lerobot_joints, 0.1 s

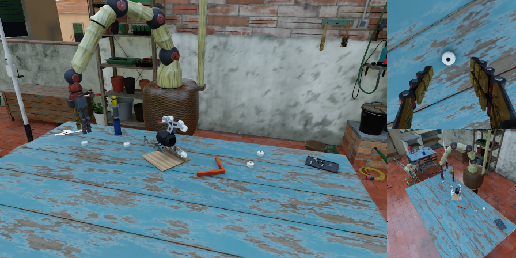R joints 37 23 42 82 0 33 -11, 486 -342 107, -1 0 -100, 43 90 0, 66. Torso joints 273. Base. Camera 1550 519 664, -89 -21 -41, -24 97 2
{"j1.pos": 36.9, "j2.pos": 22.7, "j3.pos": 41.8, "j4.pos": 82.2, "j5.pos": 0.4, "j6.pos": 33.3, "j7.pos": -11.1, "grip.pos": 50, "t1.pos": 273.3, "forward.pos": 0.0, "left.pos": 0.0, "turn_left.pos": 0.0}

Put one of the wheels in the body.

{"j1.pos": 37.6, "j2.pos": 25.9, "j3.pos": 42.2, "j4.pos": 79.9, "j5.pos": -0.4, "j6.pos": 31.4, "j7.pos": -7.1, "grip.pos": 38, "t1.pos": 273.3, "forward.pos": 0.0, "left.pos": 0.0, "turn_left.pos": 0.0}
